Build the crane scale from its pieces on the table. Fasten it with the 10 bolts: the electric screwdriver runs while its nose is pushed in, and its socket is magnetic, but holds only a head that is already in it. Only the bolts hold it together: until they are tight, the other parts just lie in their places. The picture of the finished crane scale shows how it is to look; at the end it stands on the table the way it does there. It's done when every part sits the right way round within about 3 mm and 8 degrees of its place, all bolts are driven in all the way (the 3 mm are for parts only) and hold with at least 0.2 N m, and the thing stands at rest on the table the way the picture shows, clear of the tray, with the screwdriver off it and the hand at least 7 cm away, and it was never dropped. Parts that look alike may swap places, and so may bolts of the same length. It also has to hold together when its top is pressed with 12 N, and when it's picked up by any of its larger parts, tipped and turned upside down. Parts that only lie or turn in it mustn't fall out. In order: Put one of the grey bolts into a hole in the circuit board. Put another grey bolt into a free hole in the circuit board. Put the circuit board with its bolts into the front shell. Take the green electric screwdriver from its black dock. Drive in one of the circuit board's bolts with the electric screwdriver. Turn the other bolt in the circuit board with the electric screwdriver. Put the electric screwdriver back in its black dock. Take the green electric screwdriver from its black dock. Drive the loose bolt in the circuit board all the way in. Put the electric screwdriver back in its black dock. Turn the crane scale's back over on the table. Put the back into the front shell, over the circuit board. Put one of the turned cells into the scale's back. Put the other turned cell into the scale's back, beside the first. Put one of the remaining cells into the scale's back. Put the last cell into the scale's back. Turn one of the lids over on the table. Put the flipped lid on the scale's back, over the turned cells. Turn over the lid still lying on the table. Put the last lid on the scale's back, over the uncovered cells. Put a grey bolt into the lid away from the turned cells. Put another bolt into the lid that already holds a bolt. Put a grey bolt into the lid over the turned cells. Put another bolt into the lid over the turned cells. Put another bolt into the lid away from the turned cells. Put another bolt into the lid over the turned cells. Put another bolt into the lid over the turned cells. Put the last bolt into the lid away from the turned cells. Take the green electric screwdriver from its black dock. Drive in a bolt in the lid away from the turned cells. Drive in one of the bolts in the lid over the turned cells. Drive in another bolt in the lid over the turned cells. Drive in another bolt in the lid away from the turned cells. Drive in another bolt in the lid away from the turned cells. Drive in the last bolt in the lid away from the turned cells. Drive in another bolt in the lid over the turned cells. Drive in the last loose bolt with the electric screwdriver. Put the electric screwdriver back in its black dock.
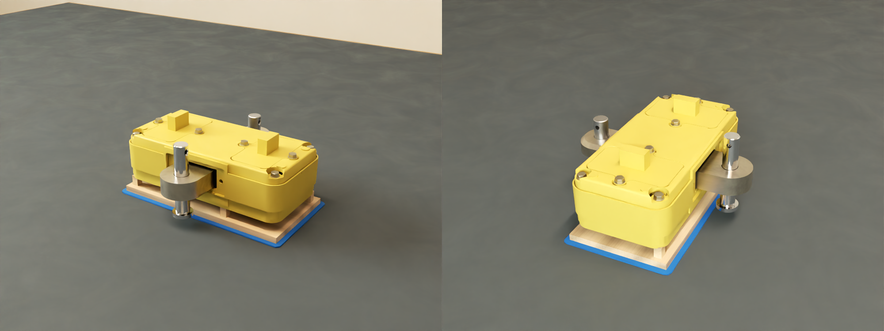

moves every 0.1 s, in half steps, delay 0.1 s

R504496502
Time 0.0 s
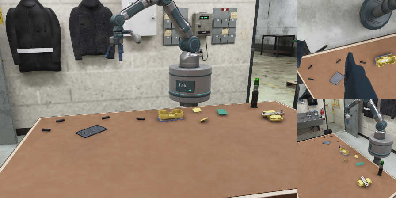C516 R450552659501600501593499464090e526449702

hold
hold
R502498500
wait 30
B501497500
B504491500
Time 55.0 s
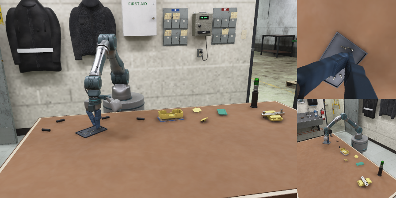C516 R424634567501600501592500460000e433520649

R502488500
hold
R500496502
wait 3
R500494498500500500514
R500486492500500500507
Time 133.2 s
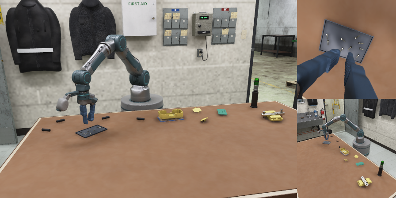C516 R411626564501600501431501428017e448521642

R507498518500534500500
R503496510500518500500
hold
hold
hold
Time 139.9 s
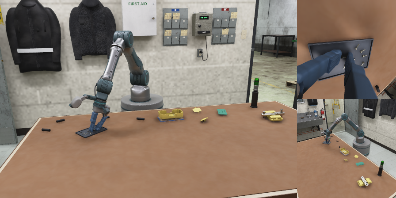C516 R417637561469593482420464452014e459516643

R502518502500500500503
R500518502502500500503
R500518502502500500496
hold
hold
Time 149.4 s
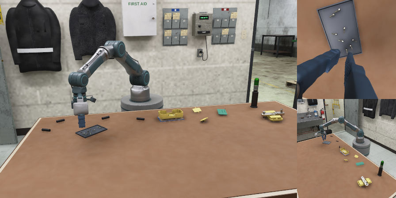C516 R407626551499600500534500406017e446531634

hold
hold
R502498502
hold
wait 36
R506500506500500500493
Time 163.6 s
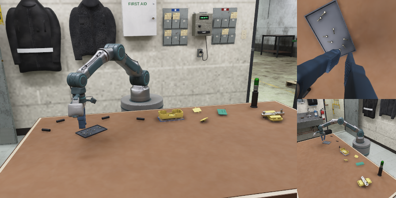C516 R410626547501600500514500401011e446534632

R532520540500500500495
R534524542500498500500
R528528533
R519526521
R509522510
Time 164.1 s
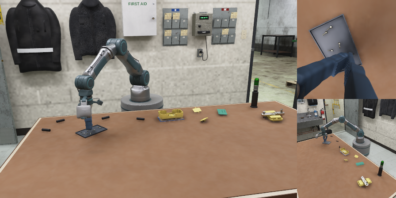C516 R416631555501600500515500401000e449527636

R504512502
R500504498
R500500494
R502498492
R502496492
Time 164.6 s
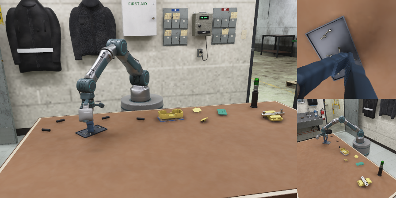C516 R418635556501600500515500401000e449528635

R500492496
R500486500
R500482502
R502484504
R500488504
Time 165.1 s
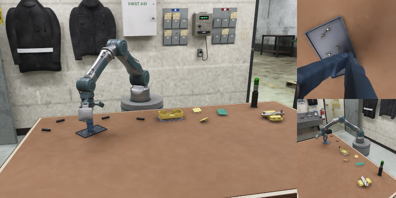C516 R418633554501600500515500401000e450528635

R500492502
hold
hold
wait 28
R502496502
R502490504500504500500
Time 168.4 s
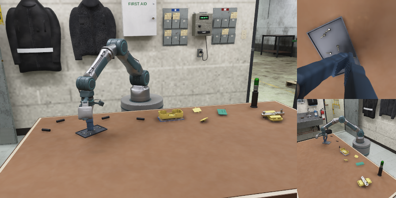C516 R418632554501600500515500401000e450527636

R500484508500512500514
R497478514500528500508
R493478520500546500512
R491480526500564500500
R488486531500576500517
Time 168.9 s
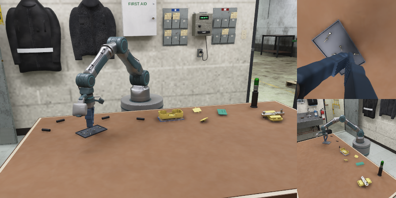C516 R417629557501600500495500400000e450525638

R490488534500582500500
R490488534500582500500
R490488534502578502500
R490488532502570502500
R493492524500554500500
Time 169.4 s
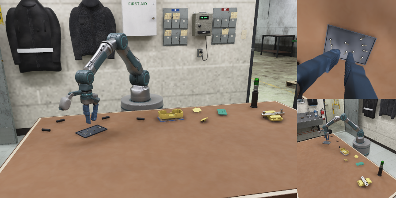C516 R414626566500600500426500433017e449519644

R495494516500536500500
hold
R500496504502504500500
R502498502
hold
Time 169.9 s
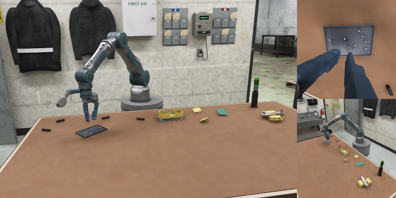C516 R413625568501600500413501451017e449518646

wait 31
R500498502500500500494
R508502496
R519508487498500500483
R529520477498498502500
R535532474500496500500
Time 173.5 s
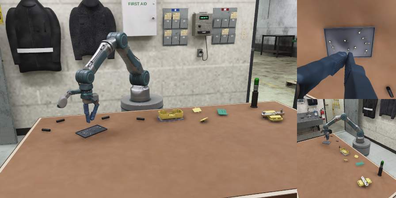C516 R414626567501600500413501451000e450518645

R531538478500496500500
R521536485
R512526497
R506512500
R504502504
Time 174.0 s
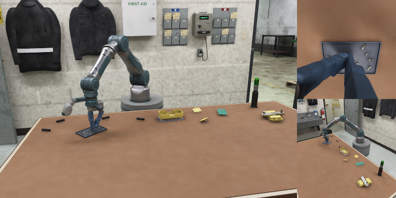C516 R420635562500600500414500449000e451523639

R508500506
R508498506
R508496506
R504490504
R502482504
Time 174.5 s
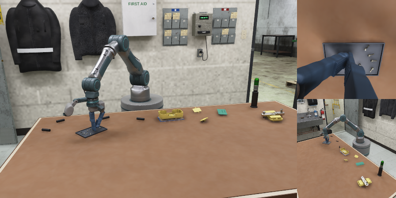C516 R422636563500600500414500449000e452522640

R498480502
R498484502
hold
hold
R502496502
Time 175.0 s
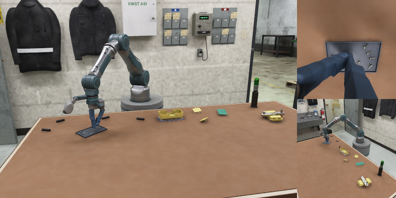C516 R422632563500600500414500449000e452521641

hold
hold
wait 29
R500496502500498500500
R500492502500494500500
R500486500500486500500
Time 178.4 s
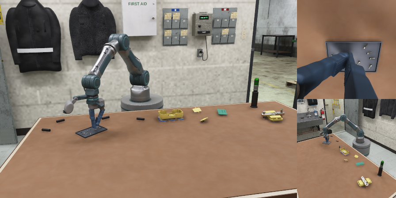C516 R422632563500600500415500448000e453520641

R504482498500470500500
R506482498500452500514
R508484498500434500508
R508488498498422500510
R508492498498418500500
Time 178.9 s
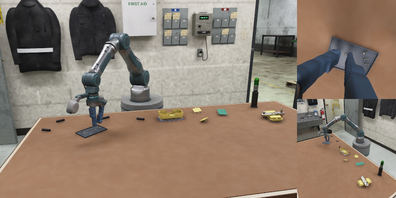C516 R423629562500600500443501418013e453520642

R508494498500418500500
R508494498500418500500
R508492498500418500507
R508492498500420500500
R506492498500420500500
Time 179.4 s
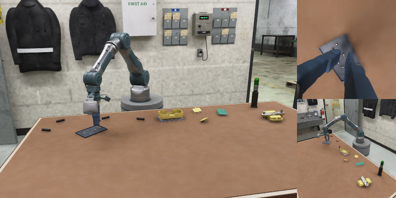C516 R425627562500600500514500401017e454519642

R506494498500418500500
R506494500500420500500
R508494500500426498500
R508494500500436498500
R506494500500454500500
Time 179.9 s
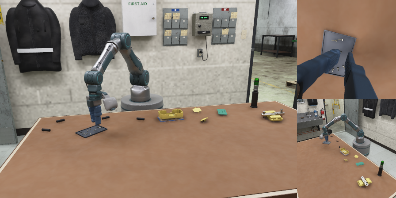C516 R427626561501600500575500434017e455519642

R504496502500474500500
R502496502502488500500
hold
R500498500500500500500
R500498502
